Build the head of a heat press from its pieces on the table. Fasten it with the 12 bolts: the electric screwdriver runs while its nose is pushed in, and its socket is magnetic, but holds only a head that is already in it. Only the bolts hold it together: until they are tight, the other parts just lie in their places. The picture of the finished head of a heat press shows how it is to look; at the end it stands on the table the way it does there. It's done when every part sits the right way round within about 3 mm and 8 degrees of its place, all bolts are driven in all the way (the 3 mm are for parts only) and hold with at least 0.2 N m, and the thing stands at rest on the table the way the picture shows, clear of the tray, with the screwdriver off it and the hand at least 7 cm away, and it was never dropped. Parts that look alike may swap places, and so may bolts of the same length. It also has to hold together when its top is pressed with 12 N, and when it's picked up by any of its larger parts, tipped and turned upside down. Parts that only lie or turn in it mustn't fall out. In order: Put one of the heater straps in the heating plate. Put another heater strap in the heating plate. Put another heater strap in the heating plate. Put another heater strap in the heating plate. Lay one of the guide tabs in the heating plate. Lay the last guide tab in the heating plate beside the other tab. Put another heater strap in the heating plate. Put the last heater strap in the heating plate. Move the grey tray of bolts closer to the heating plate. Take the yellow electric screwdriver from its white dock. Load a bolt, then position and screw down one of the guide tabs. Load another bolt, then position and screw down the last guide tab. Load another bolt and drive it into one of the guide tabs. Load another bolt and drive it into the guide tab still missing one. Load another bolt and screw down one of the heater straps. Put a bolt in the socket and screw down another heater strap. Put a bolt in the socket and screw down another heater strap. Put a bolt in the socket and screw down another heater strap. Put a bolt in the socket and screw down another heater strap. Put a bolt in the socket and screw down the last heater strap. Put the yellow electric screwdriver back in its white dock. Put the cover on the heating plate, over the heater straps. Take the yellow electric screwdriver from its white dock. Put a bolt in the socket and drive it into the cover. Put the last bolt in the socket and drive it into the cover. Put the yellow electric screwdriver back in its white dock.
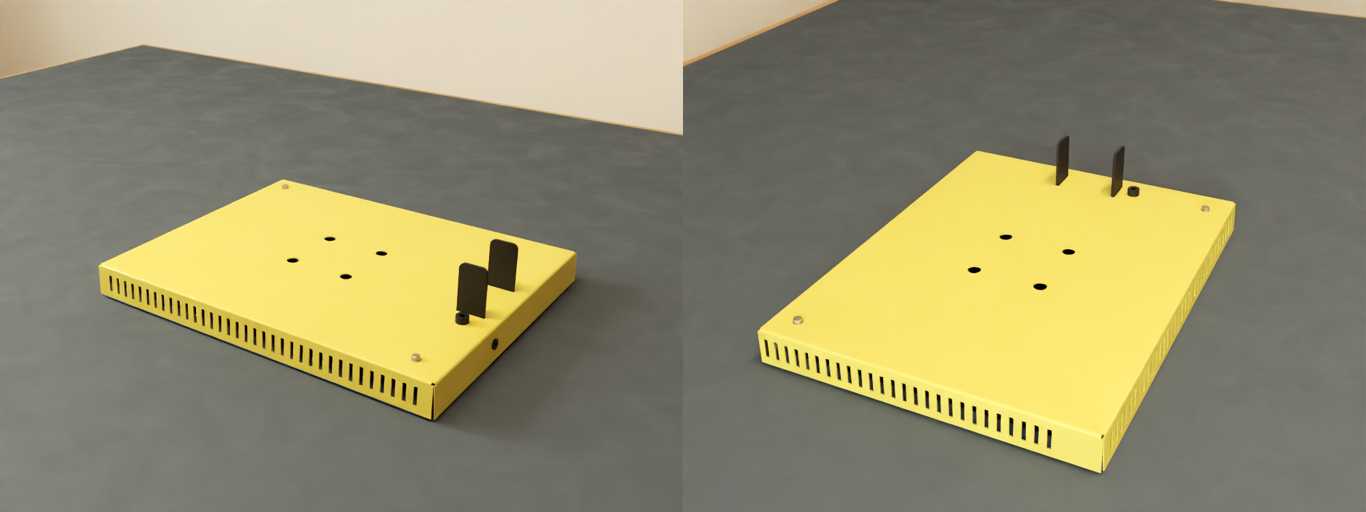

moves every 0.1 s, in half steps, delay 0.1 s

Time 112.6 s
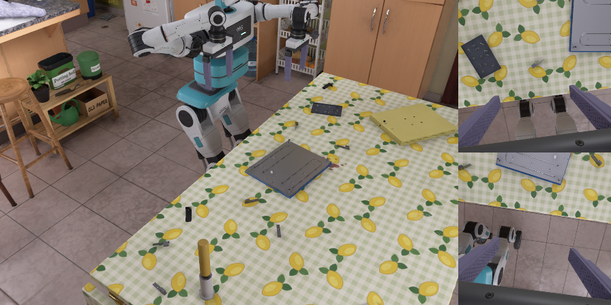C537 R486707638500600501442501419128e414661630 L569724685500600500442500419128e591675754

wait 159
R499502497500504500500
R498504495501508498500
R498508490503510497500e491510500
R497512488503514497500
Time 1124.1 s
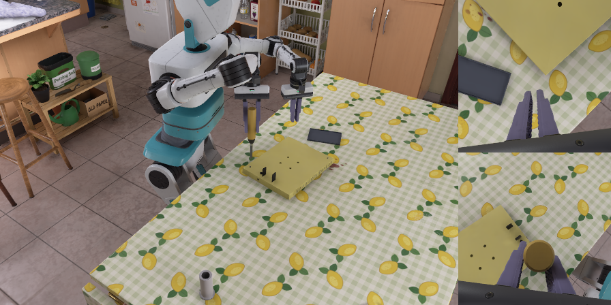C537 R518734586500592461400500500031e501649545 L568765653500600500402500480009e547708724

R521488409e457500429
R523490403
R523490403
R522490400
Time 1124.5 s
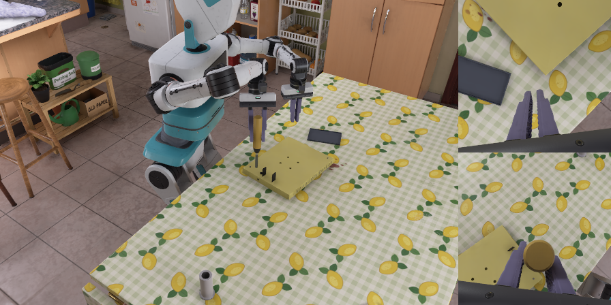C537 R522732566500592461400500500031e492649530 L568765653500600500402500480009e547708724

R520490402
R519488403e448508450
R520488400
R522490396
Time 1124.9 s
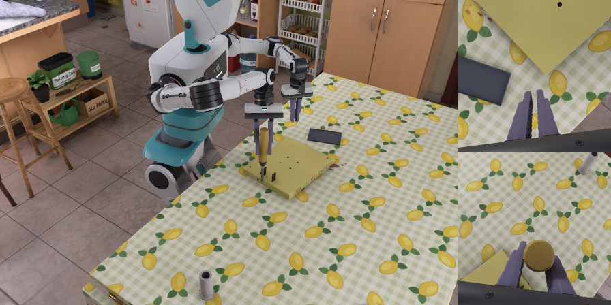C537 R526730544500592461400500500031e480652516 L568765653500600500402500480009e547708724

R523492399
R524492401e464512473
R523492403
R517492403
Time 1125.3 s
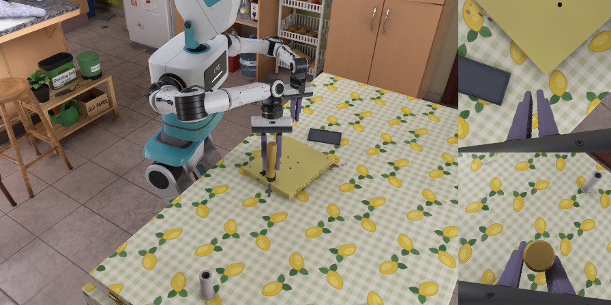C537 R531729521500592461400500500031e470656508 L568764653500600500402500480009e547708724

R503492400
R485490401
R469486407e440510478
R458486413
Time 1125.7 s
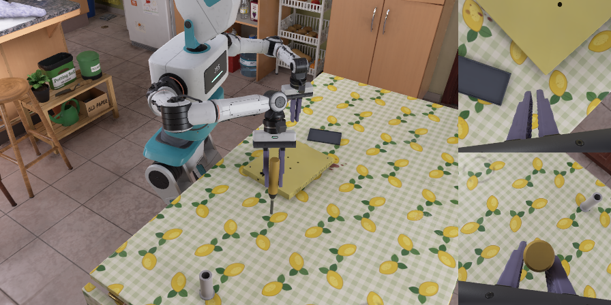C537 R530727499500592461400500500031e460660502 L568765653500600500402500480009e547708724

R446488419
R437492424
R434492427
R431492428
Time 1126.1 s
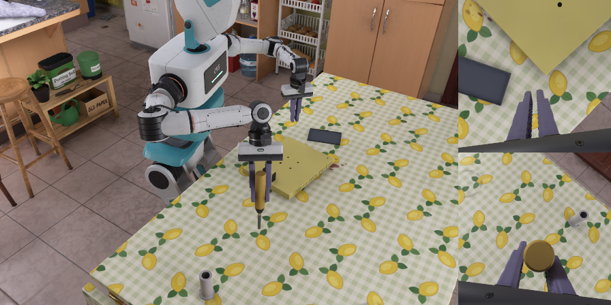C537 R517725482501592461400501500031e444664498 L568765653500600500402500480009e547708724

R429492429
R427492428
R425492427
R424492429
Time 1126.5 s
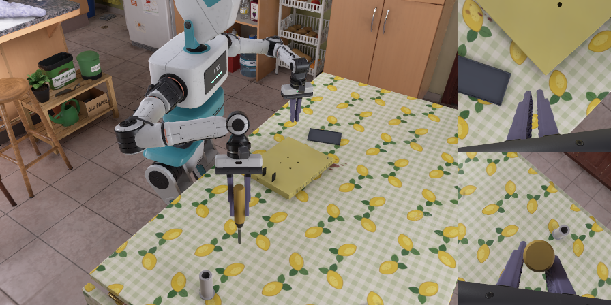C537 R501724466501592461400501500031e428673496 L568765653500600500402500480009e547708724

R425490432
R429488433
R433490439
R444502449
